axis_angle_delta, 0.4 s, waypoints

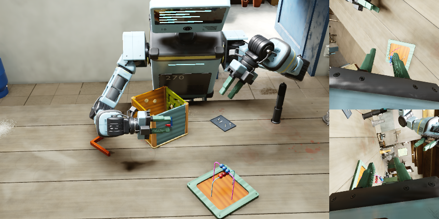R 513 -100 214, -15 98 -11, -1 10 99, 46. L 530 129 368, 20 -55 -81, -33 74 -59, 40. Base. Camera 1606 -111 1049, -82 0 -57, 2 100 -2

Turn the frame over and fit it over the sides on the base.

right position: 0.2 0.1 0.1; rotation: 0.00 -0.08 -1.00 1.5
left position: 2.4 -0.2 -2.5; rotation: -0.02 0.57 0.82 28.7
base: 0.0 0.0 0.0
